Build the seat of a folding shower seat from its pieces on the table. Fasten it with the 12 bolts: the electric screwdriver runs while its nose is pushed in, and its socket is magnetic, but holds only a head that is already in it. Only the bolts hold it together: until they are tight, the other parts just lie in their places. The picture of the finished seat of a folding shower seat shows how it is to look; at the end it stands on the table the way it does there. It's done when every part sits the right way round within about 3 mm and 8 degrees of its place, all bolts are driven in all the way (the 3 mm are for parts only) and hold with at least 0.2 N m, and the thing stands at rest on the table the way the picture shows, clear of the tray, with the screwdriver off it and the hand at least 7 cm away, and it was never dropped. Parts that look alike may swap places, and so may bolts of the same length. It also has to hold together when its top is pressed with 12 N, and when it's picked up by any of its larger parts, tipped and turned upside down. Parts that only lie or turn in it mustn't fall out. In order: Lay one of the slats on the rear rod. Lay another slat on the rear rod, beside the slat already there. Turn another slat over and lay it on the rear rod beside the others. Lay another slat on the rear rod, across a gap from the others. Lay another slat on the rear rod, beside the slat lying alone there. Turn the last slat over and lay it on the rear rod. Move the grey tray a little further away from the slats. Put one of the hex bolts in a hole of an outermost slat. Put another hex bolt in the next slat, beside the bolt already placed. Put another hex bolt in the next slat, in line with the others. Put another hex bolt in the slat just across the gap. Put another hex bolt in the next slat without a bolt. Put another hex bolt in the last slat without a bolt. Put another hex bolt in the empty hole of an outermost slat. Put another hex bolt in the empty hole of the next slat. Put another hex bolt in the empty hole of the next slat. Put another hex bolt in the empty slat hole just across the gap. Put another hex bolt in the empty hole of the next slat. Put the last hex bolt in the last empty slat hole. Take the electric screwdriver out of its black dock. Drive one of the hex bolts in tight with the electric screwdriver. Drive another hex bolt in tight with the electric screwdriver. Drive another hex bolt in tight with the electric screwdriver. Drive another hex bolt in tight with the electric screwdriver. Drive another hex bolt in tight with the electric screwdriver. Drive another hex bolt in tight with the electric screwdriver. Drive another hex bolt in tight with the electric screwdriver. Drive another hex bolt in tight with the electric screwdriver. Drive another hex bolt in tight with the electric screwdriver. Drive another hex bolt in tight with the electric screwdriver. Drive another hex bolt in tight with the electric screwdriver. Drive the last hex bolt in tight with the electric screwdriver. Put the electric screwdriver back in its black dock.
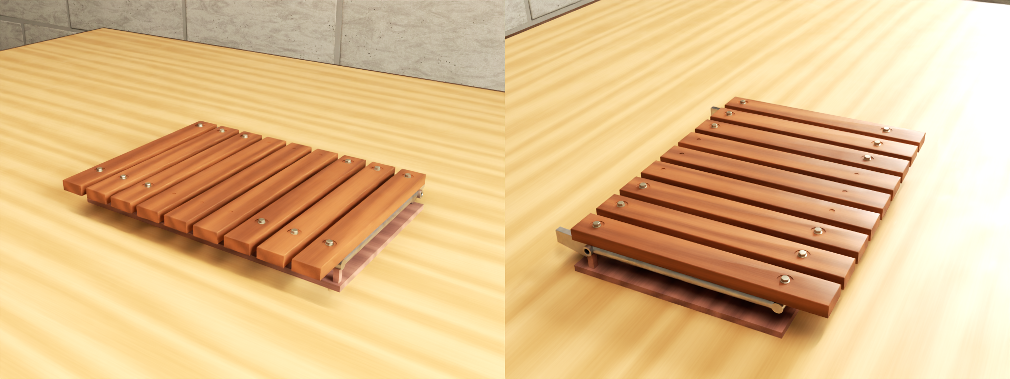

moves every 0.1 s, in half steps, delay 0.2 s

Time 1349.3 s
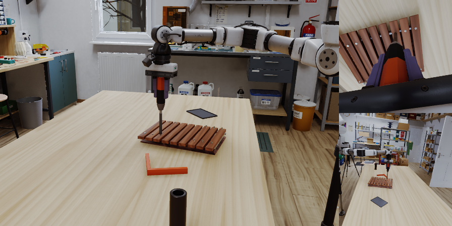C517 R489572541500600500407500538030e577516566

hold
hold
hold
hold
hold
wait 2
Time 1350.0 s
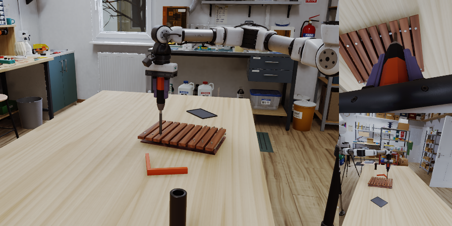C517 R489572541500600500407500538030e577516566

hold
hold
hold
hold
hold
hold
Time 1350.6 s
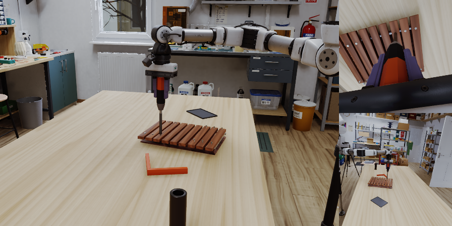C517 R489572541500600500407500538030e577516566

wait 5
R503498500
R503494500
R503492500
R503490500
R503490500
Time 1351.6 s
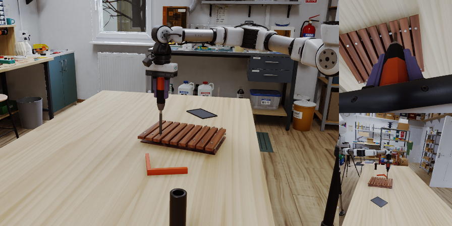C517 R490571541499600500407499538030e577516566

hold
hold
hold
hold
hold
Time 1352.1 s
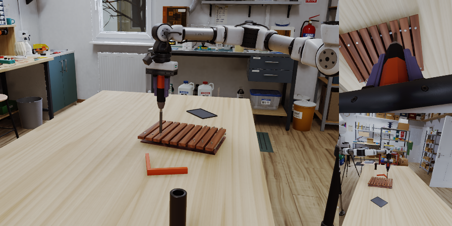C517 R490570541499600500407500538030e577515566

hold
hold
hold
hold
hold
